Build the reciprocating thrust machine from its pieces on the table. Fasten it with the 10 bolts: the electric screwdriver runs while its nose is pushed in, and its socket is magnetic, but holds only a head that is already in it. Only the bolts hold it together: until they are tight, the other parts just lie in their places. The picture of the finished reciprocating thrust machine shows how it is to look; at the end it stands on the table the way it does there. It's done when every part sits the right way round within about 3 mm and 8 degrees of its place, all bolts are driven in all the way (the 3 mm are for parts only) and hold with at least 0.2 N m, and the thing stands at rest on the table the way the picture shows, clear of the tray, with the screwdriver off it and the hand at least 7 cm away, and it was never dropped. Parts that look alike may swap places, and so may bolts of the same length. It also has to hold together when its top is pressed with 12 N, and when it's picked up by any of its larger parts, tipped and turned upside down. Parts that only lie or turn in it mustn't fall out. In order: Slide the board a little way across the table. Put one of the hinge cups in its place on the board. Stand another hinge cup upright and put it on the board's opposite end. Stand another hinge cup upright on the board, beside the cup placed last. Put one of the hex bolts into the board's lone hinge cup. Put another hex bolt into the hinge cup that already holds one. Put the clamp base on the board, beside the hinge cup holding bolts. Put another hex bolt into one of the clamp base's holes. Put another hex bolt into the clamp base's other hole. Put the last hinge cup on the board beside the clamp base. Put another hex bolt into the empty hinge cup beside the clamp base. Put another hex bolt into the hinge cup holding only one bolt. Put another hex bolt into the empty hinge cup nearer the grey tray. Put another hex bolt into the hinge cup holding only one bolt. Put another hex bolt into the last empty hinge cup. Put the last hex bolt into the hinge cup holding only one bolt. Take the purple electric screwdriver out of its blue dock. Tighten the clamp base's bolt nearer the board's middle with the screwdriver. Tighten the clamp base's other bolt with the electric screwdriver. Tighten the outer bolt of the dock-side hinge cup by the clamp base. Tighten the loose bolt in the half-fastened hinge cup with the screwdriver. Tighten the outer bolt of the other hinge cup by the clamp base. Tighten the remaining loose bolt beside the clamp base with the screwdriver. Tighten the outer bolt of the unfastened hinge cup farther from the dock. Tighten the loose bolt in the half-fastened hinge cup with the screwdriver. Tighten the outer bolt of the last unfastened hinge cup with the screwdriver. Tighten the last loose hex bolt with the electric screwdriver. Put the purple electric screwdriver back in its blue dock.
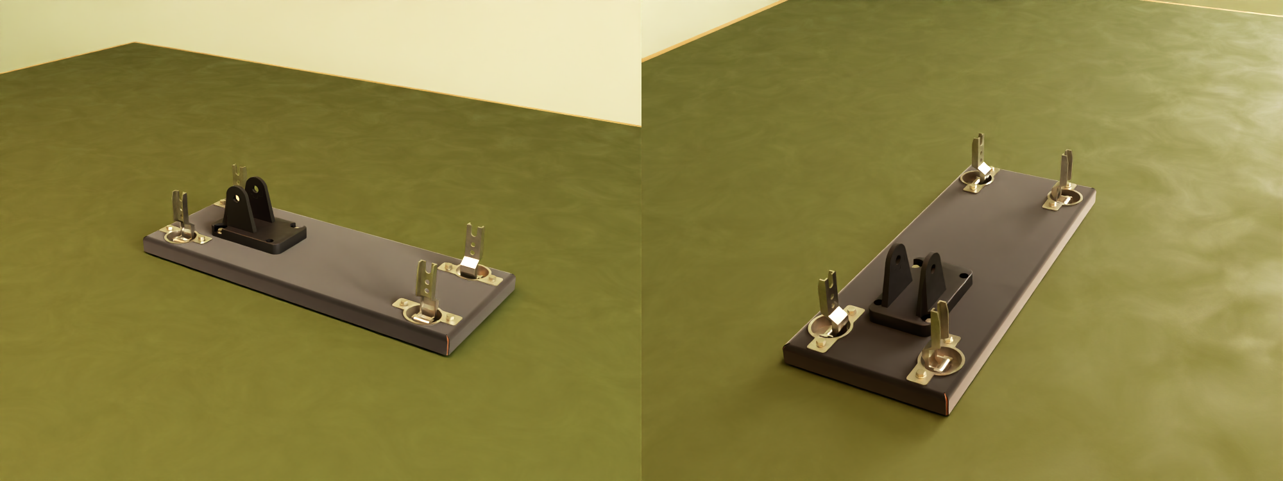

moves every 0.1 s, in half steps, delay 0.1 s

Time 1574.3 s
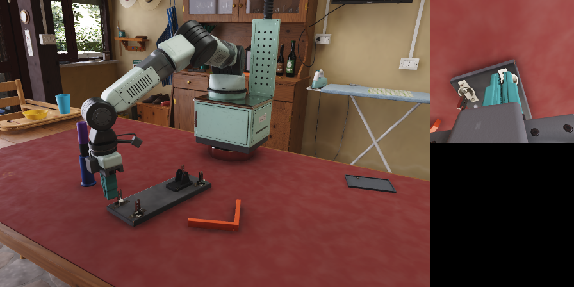C520 R430611445504600503434500575006e485512485

R500508500
R500506500
hold
hold
hold
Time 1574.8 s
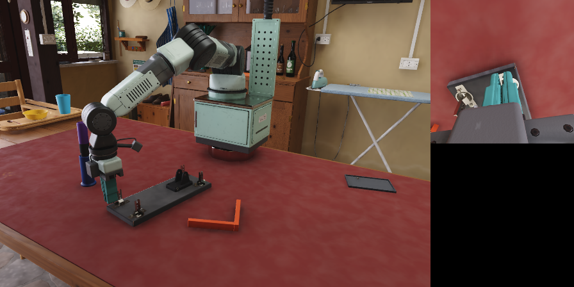C520 R430614445504600503434500575006e485513485

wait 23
R502504501
R501508503
R501510503
R500510500
R500510500
R500508500
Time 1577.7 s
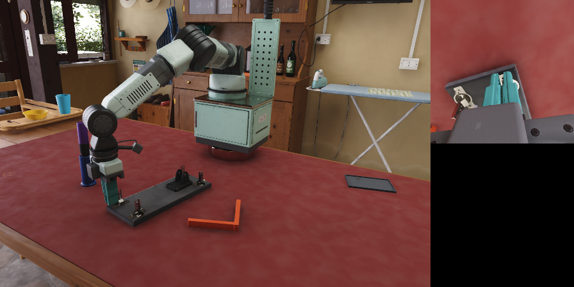C520 R430616445504600503434500575006e485514485

R500506500
R500504500
R500504500503500499500
R500504500506500496500
R500504500508500490500
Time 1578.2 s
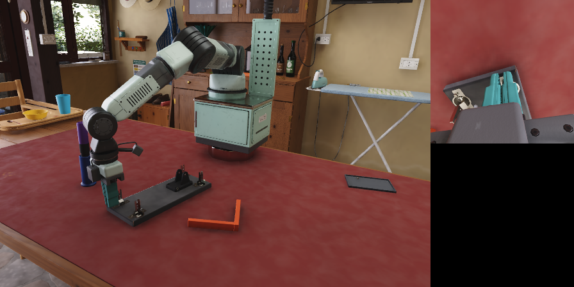C520 R430617446504600504434500575006e484517485

R500500500497500501500
hold
hold
hold
hold
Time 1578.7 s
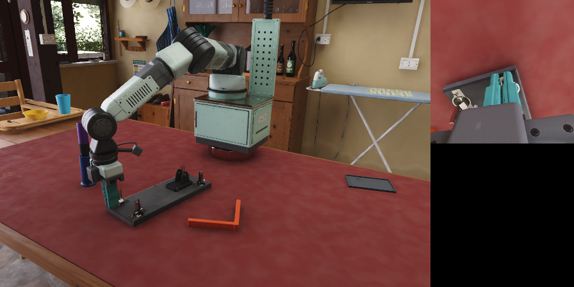C520 R431617446505600504434500575006e484516485

hold
hold
hold
hold
hold
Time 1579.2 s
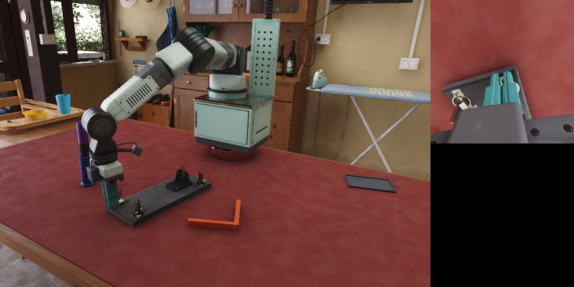C520 R430617446505600504434500575006e484516485

hold
hold
hold
hold
hold
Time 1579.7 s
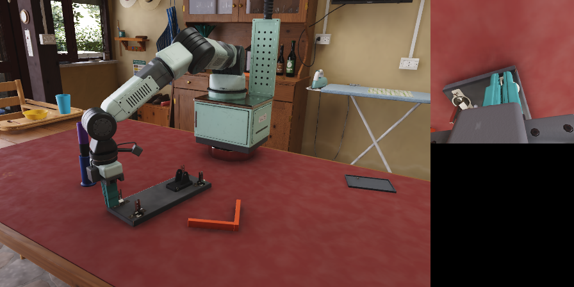C520 R430617446505600504434500575006e484516485

hold
hold
hold
hold
hold
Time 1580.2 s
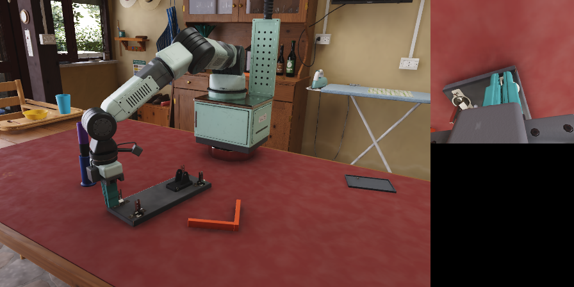C520 R430617446505600504434500575006e484516485

hold
hold
hold
hold
hold
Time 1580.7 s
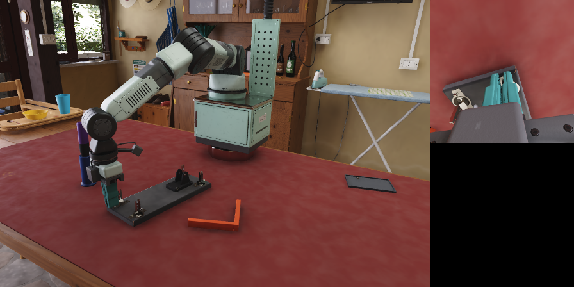C520 R430617446505600504434500575006e484516485

hold
hold
hold
R498498499507500492500
R498496499514500486500
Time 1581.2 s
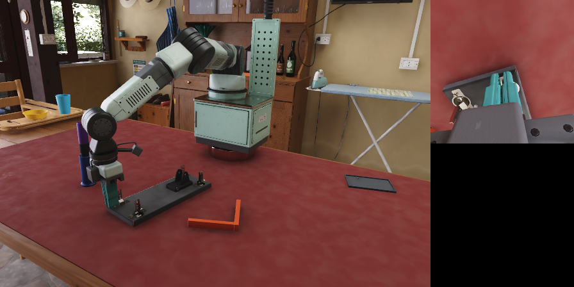C520 R430617446505600504434500575006e484516485

R498498499504500495500
R501498498490500509500
R502498501489500513500
hold
hold
